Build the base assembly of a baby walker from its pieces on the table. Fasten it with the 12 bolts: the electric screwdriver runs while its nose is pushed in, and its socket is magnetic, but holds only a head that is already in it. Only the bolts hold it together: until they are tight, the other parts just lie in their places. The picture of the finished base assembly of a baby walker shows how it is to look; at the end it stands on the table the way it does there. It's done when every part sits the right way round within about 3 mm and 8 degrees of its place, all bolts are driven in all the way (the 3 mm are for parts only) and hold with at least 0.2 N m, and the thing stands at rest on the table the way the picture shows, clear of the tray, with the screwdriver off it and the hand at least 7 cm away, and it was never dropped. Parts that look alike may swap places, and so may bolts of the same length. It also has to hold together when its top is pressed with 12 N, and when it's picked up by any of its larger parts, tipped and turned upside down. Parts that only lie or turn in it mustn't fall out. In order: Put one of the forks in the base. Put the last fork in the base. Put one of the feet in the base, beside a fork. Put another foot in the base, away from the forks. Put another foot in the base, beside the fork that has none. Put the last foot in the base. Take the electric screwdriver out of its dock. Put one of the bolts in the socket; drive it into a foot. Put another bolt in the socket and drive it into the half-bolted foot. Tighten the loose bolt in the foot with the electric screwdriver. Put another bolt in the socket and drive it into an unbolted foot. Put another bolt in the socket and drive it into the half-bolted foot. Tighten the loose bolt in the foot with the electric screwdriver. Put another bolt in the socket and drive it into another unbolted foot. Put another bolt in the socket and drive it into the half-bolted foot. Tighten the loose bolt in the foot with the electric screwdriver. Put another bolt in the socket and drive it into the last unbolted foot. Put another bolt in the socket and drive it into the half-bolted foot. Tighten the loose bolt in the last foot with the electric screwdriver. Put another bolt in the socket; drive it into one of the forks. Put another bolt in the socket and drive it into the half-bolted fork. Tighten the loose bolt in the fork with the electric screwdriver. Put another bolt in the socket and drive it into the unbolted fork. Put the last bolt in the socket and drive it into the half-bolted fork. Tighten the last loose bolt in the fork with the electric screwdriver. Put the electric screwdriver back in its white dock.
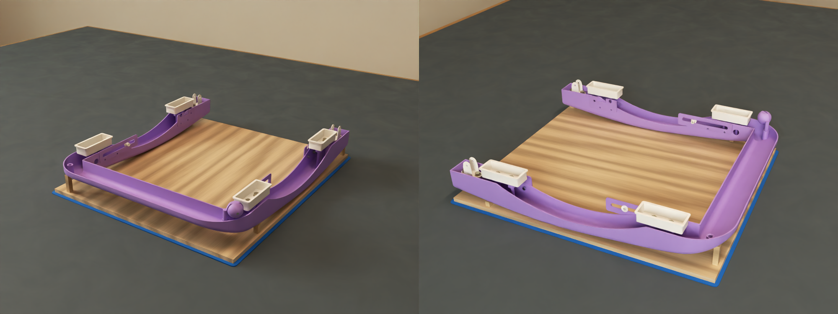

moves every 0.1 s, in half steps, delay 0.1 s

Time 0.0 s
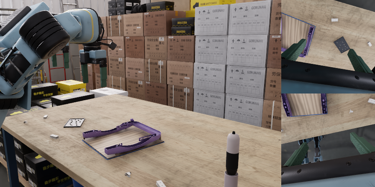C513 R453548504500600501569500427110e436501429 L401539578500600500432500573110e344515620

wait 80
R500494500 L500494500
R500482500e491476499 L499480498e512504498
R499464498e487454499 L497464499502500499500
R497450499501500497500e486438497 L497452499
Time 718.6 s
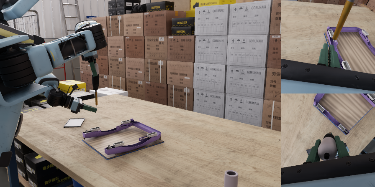C513 R442552591521598500497500400036e452504518 L439599594590539521522500403004e341534623

hold
hold
hold
L499500498
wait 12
R503500490500498500500 L500490500
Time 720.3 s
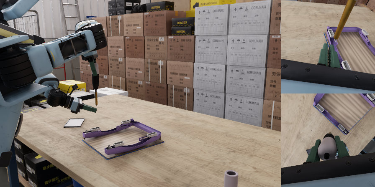C513 R442551591521598500497500400036e452504518 L439599593590539521522500403004e341534623

R509506469500492500500 L500462500
R517512444500486500500 L500442500
R524516422500482500500e570498432 L500442500
R526520411499478503500 L500458500
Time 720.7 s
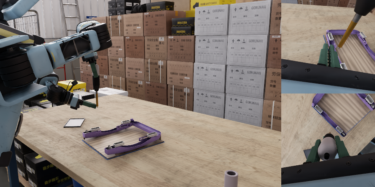C513 R445554583521598502505501400036e463504508 L439591594590539521522500403004e339527625

R526522406498478501500 L500478500
R526520406498478501500e559504413
R524520405498478501500
R522518406500478500500
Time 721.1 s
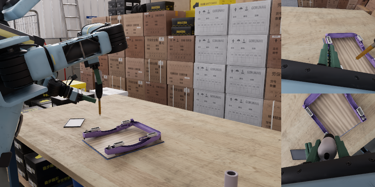C513 R451558563520598505521501402036e477505489 L439586594590539521522500403004e339524624

R524524405498478501500
R525518409498478501500
R525516409498478501500e529510401 L500498500
R525518409500478500500
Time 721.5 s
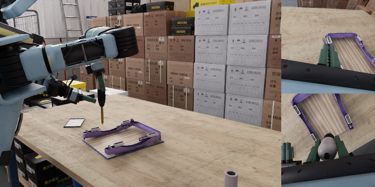C513 R456563543519598508537501407036e486509469 L439587594590539521522500403004e339525624

R524520407500478500500
R523522414498478501500
R520520428498482501500
R513522446500488500500
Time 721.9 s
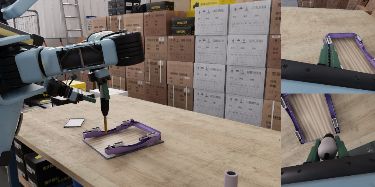C513 R462568524517598511552501415036e488514447 L439586593590539521522500403004e339525624

R509524469500492500500
R507522485
R502512495
hold
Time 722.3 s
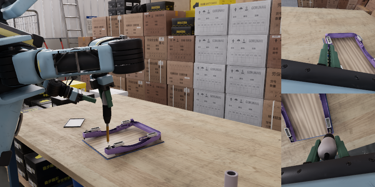C513 R464573517517598512556501417036e488517441 L439586594590539521522500403004e339525624

hold
hold
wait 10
R499502498
R499510498
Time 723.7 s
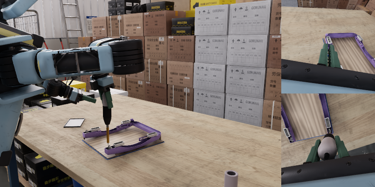C513 R464573517517598512556501417036e488517441 L439586594590539521522500403004e339525624

R497518499e501502502
R497518499
R498514501
R500510500
